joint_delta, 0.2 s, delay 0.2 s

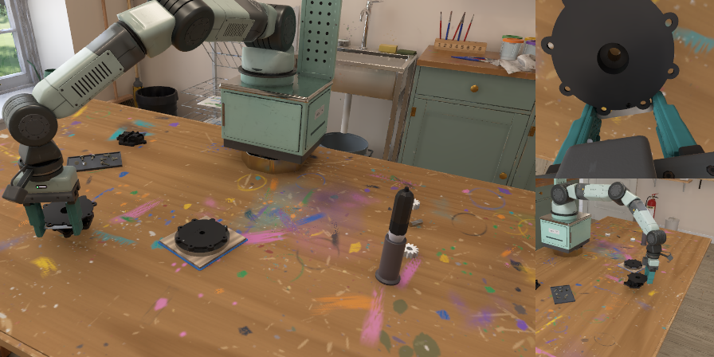R joints 0 76 -31 54 33 59 119, 618 -175 70, -4 -2 -100, -54 84 0, 57. Camera 1057 463 545, -80 -37 -47, -43 90 3

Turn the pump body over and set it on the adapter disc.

R493479500530436531372490
